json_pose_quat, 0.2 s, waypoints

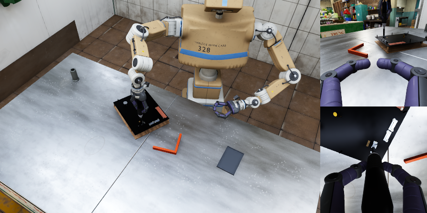R 483 -399 174, 1 1 -100, 54 84 2, 22, tips 0 -18 145, 0 21 146. L 413 7 110, 34 -94 -3, -94 -34 0, 9, tips 0 13 130, 0 -13 131. Base. Camera 1416 -209 1270, -66 -6 -75, -8 100 0
{"right": {"position": [0.483, -0.399, 0.174], "rotation": [0.004, 0.281, 0.960, 0.008], "gripper": 0.022, "thumb": [0.000, -0.018, 0.145], "index": [0.000, 0.021, 0.146]}, "left": {"position": [0.413, 0.007, 0.110], "rotation": [0.399, 0.589, -0.413, 0.569], "gripper": 0.009, "thumb": [0.000, 0.013, 0.130], "index": [0.000, -0.013, 0.131]}, "base": [0.000, 0.000, 0.000]}

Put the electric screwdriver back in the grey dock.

{"right": {"position": [0.482, -0.399, 0.173], "rotation": [0.005, 0.305, 0.952, 0.006], "gripper": 0.007, "thumb": [0.000, 0.010, 0.131], "index": [0.000, -0.020, 0.123]}, "left": {"gripper": 0.010}}
